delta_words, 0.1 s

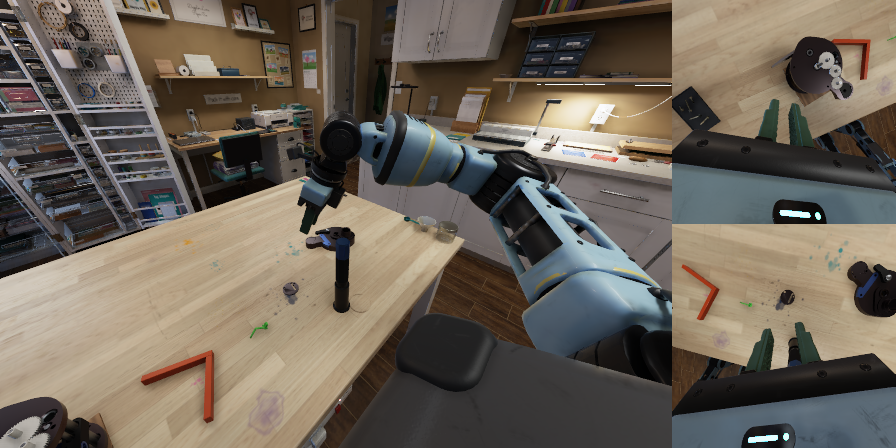R -61 278 430, -34 94 10, 31 1 95, 31. L -499 265 -40, -7 93 37, 98 0 18, 15. Base. Head -45 33. Camera 538, 0 54 84, 100 0 0

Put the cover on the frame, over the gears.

R right 15 down 16 away 38 cw 11 tipright 1 L right 0
